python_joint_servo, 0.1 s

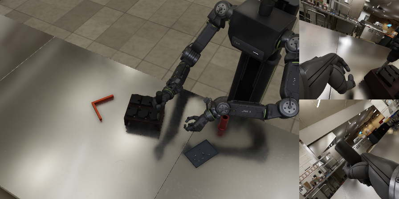R joints 38 10 -29 75 -27 -15 134, 725 -57 233, 64 77 0, 76 -63 13, 0, tips 30 55 86, 16 30 60, 5 28 60, -7 25 56, -17 25 54. L joints 52 31 -70 91 20 -40 123, 623 17 106, 28 -80 -53, -89 -42 17, 3, tips 15 -28 91, 15 -51 92, 5 -37 62, -8 -34 55, -17 -32 50. Torso joints 688. Base. Camera 1361 515 1326, -45 -46 -76, -71 71 0
right.servo_j([0.658, 0.171, -0.514, 1.301, -0.464, -0.262, 2.338])
right.gripper.move(0.000)
right.move_thumb(0.030, 0.055, 0.086)
right.move_index(0.016, 0.030, 0.060)
right.move_middle(0.005, 0.028, 0.060)
right.move_ring(-0.007, 0.025, 0.056)
right.move_little(-0.017, 0.025, 0.054)
left.servo_j([0.906, 0.534, -1.219, 1.582, 0.351, -0.699, 2.148])
left.gripper.move(0.003)
left.move_thumb(0.015, -0.028, 0.091)
left.move_index(0.015, -0.051, 0.092)
left.move_middle(0.005, -0.037, 0.062)
left.move_ring(-0.008, -0.034, 0.055)
left.move_little(-0.017, -0.032, 0.050)
torso.move(0.688)
base.move(0.000, 0.000, 0.000)

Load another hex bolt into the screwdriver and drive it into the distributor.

right.servo_j([0.621, 0.115, -0.428, 1.259, -0.546, -0.180, 2.353])
right.move_thumb(0.028, 0.060, 0.083)
right.move_index(0.017, 0.038, 0.047)
right.move_middle(0.004, 0.037, 0.048)
right.move_ring(-0.009, 0.037, 0.044)
right.move_little(-0.019, 0.035, 0.038)
left.servo_j([0.911, 0.528, -1.221, 1.570, 0.358, -0.696, 2.143])
left.move_thumb(0.015, -0.029, 0.091)
torso.move(0.687)
